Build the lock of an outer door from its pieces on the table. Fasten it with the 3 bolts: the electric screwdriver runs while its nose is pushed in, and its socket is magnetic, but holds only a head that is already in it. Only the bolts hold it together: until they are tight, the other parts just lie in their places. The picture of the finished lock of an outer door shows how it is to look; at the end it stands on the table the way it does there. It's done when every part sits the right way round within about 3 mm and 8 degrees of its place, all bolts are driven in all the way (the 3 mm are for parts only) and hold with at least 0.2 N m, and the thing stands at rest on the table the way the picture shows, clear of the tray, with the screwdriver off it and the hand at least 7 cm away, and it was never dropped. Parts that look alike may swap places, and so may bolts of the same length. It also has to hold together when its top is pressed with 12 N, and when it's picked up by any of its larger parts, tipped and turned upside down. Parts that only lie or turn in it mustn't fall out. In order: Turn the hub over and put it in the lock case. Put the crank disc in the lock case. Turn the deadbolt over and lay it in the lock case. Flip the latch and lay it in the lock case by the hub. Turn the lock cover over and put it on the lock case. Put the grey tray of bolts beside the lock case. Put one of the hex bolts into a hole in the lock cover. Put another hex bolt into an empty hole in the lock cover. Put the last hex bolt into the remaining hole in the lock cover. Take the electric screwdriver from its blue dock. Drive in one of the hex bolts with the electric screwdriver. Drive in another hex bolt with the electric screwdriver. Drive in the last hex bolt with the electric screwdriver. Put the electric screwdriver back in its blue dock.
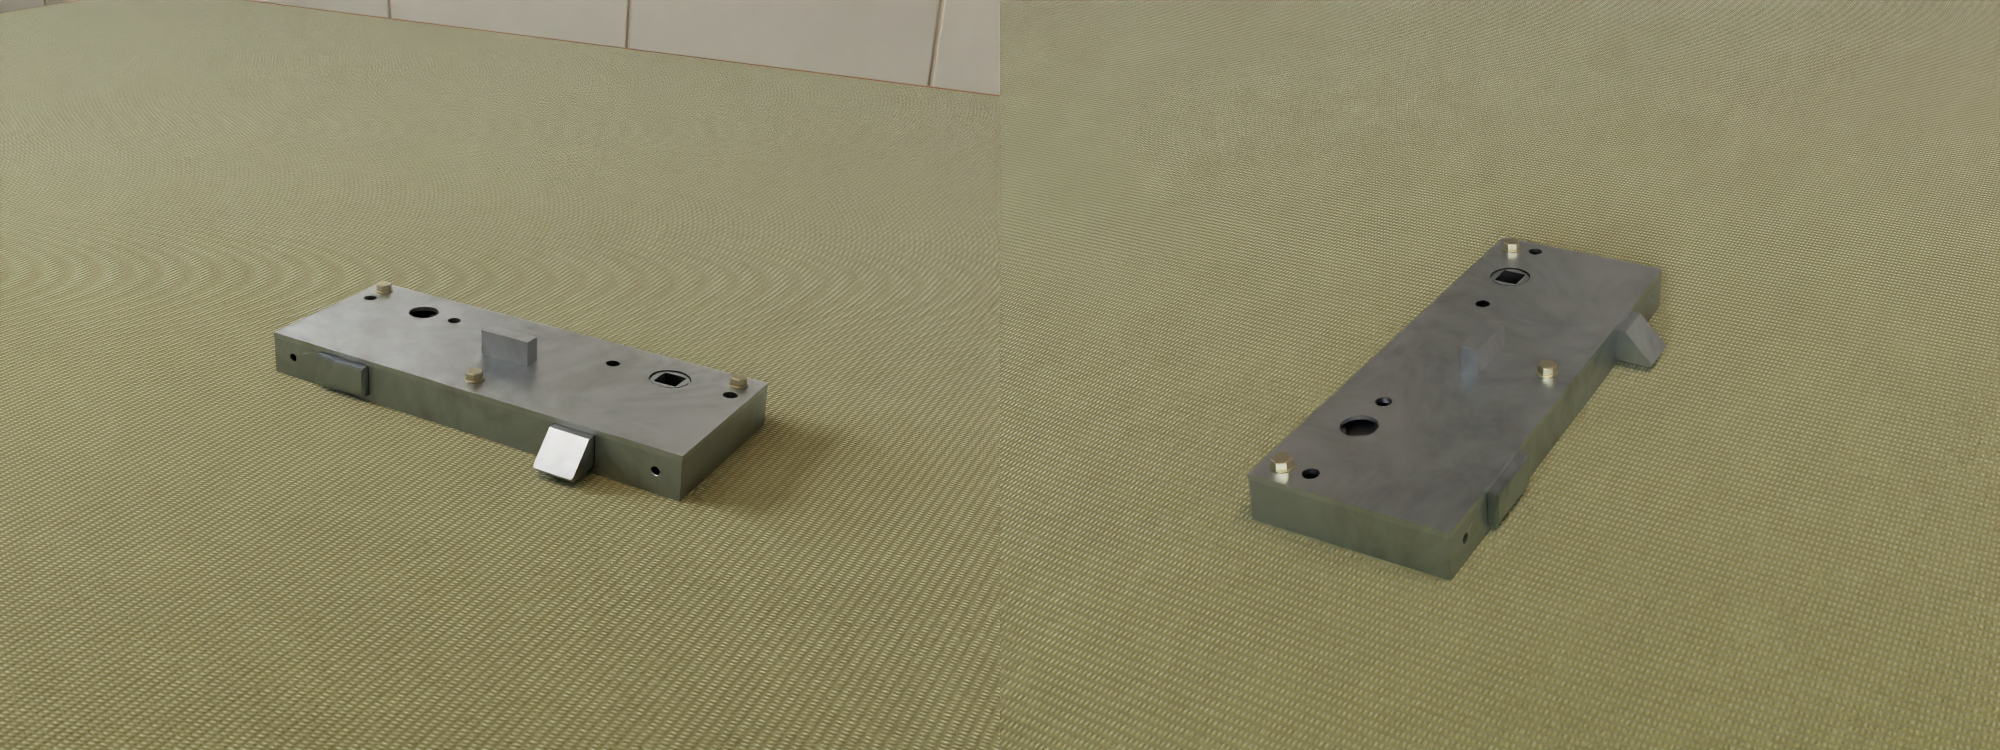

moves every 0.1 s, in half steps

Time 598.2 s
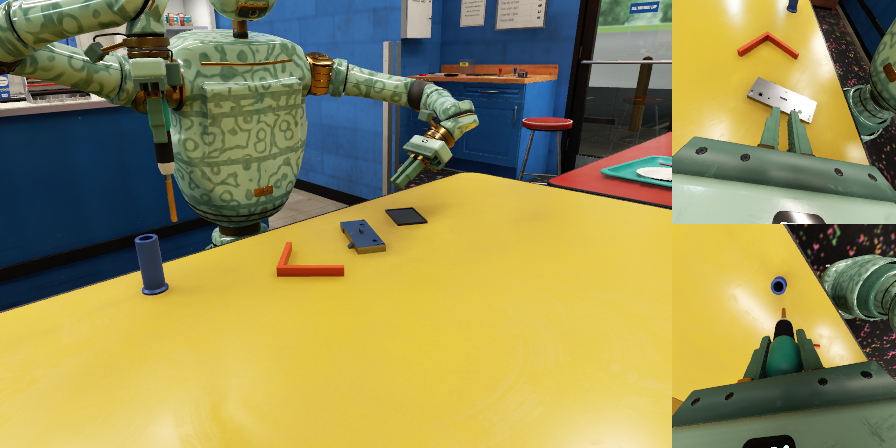C519 R423530449500600501476499597034e356489462 L534569510429562466457500590012e563528602

R428500474500510502500
R448500482500508502500
R470502490
R488500496
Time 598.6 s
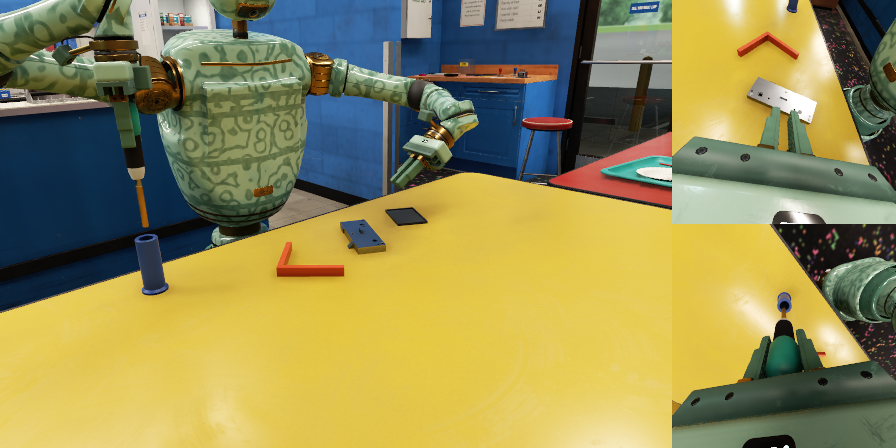C519 R414531446499600501481499598034e348495465 L534569510429562466457500590012e563528602

hold
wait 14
R498498502
R498500502
R496506502
